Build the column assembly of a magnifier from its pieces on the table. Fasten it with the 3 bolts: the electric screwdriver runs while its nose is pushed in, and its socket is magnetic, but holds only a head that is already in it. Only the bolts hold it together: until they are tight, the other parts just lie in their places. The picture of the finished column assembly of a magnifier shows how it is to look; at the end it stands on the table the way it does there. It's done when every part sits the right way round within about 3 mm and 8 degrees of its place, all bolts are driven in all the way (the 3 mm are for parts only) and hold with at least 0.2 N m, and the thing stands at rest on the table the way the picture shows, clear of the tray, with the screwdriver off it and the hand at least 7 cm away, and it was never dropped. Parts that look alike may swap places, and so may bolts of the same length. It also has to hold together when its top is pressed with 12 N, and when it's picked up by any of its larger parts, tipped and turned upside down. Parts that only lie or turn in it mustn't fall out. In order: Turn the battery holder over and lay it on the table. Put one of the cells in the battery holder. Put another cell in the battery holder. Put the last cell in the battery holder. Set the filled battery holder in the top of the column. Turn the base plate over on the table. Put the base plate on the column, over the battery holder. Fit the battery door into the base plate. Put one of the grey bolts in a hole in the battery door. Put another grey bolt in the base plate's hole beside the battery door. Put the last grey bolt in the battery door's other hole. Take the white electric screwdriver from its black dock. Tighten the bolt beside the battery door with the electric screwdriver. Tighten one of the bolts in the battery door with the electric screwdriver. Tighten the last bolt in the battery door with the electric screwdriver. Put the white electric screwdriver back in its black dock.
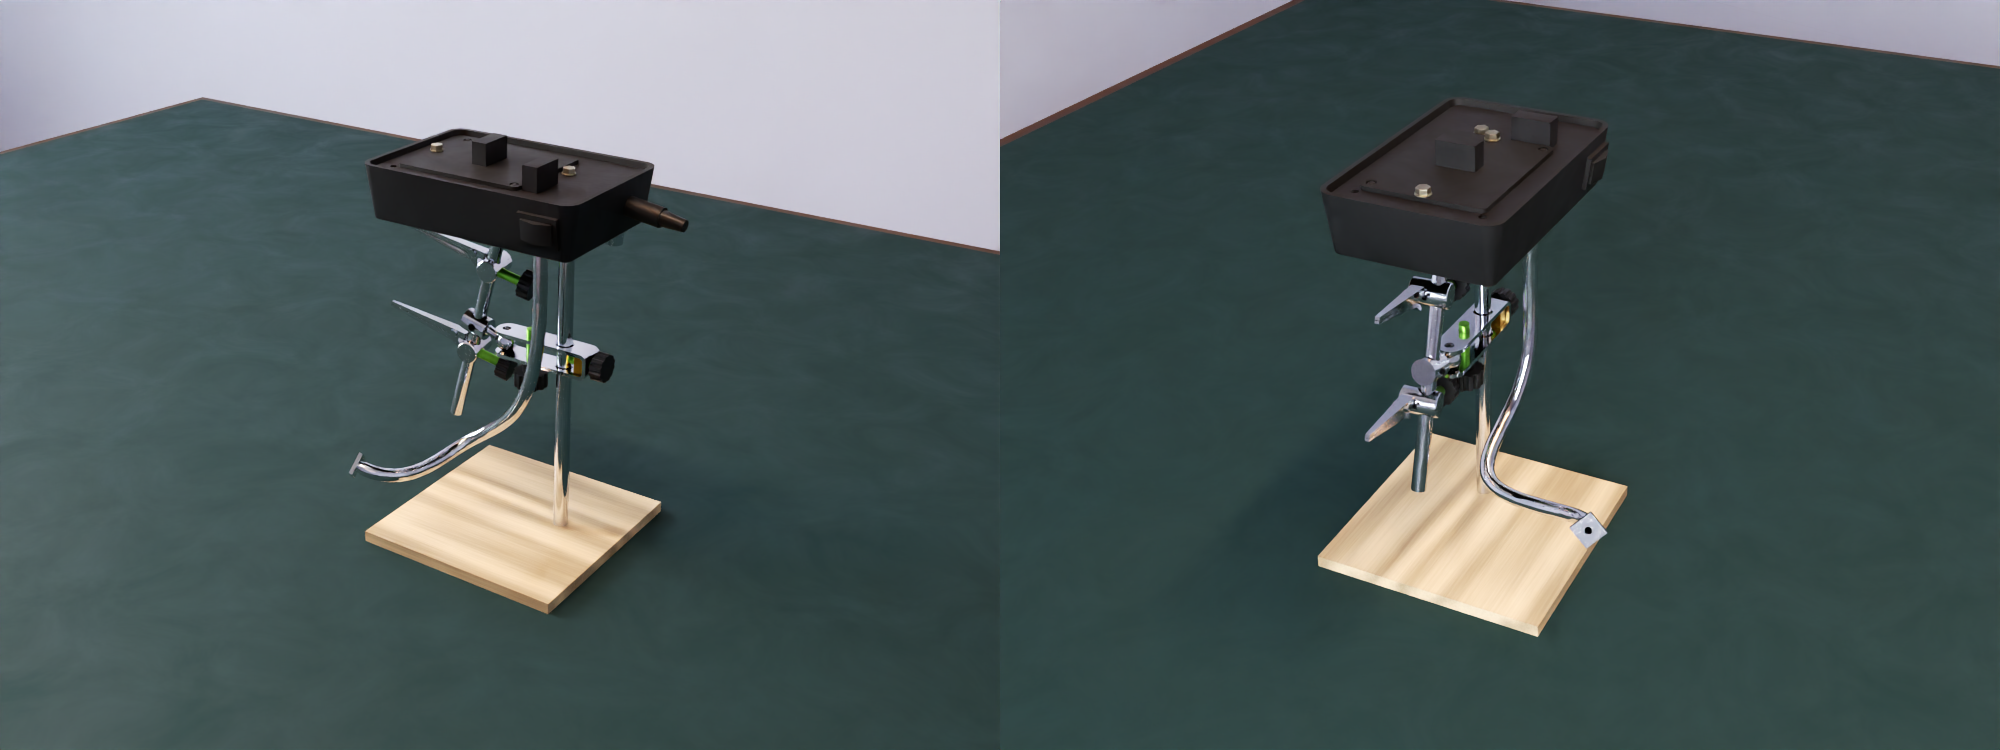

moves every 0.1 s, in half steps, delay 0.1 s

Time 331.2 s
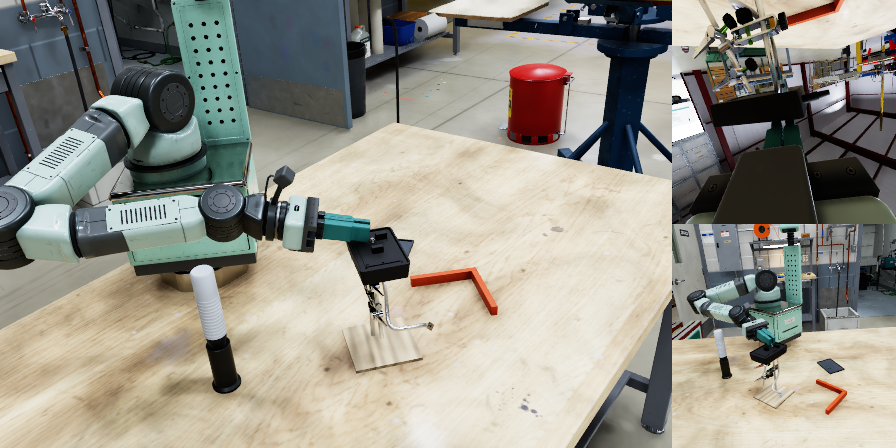C529 R499626467598521498502499600006e361607456

hold
hold
hold
hold
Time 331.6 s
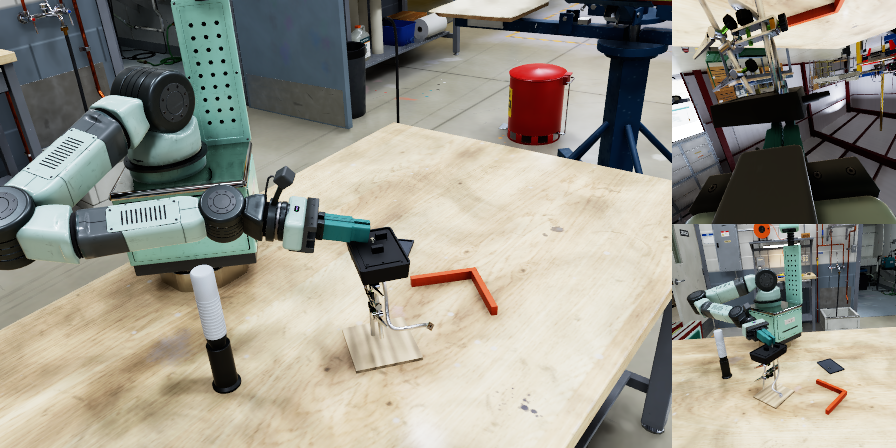C529 R499627467598521498502499600006e361607456

hold
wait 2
R500500500500500500505
hold
hold
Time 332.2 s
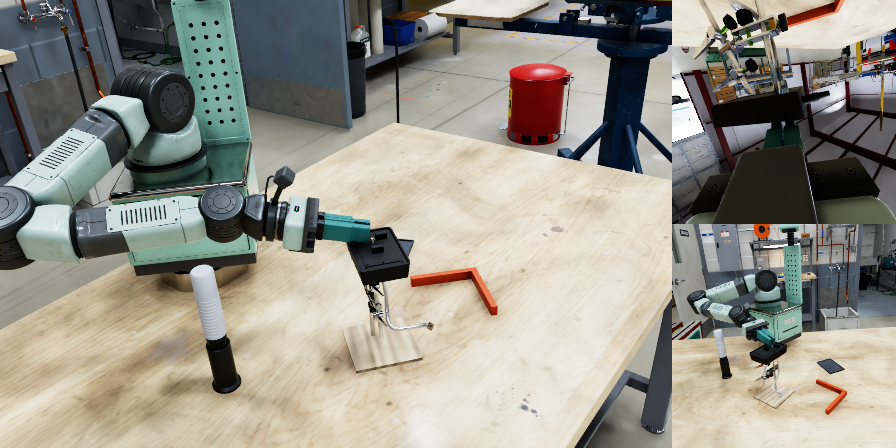C529 R499627467598521498502499600011e361607456

hold
hold
hold
hold
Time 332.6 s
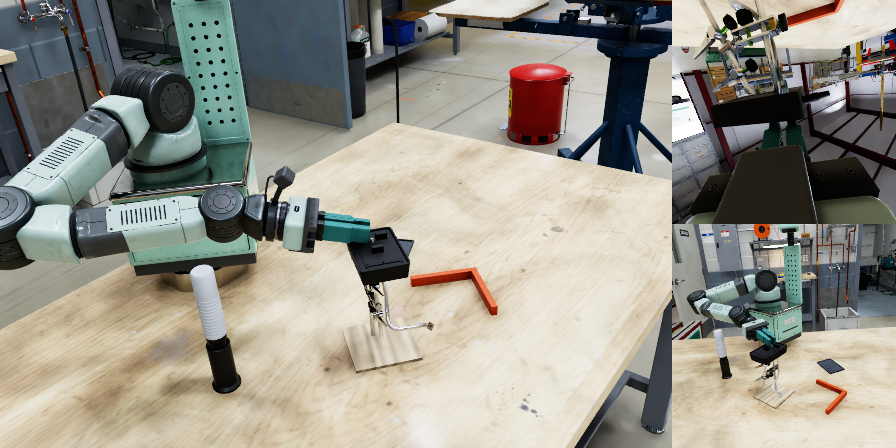C529 R499627467598521498502499600011e361607456

hold
hold
hold
hold
